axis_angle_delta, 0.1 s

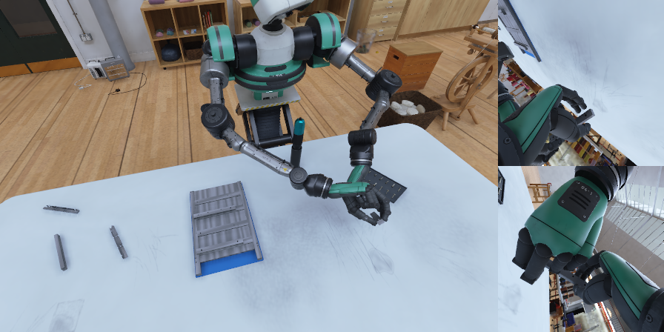R 740 81 155, 83 34 -45, -4 83 56, 11, tips 16 35 124, 24 61 125, 6 61 125, -11 43 56, -22 42 51. L 686 121 93, 88 28 -38, -3 84 54, 28, tips 15 -25 125, 24 -68 126, 6 -68 126, -10 -41 63, -22 -40 58. Base. Camera 994 -287 694, -69 12 -71, 22 97 -5

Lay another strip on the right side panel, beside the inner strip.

right position: 0.0 0.0 0.0; gripper: 0.0; thumb: 0.0 0.6 -0.2; index: -0.1 -0.4 -0.1; middle: 0.0 -0.4 -0.1; ring: 0.0 0.0 0.0; little: 0.0 0.0 0.0
left position: 0.0 0.0 0.0; gripper: 3.1; thumb: 0.0 0.1 0.0; index: 0.0 -0.1 0.0; middle: 0.0 -0.1 0.0; ring: 0.0 0.0 0.2; little: 0.0 0.0 0.1
base: 0.0 0.0 0.0
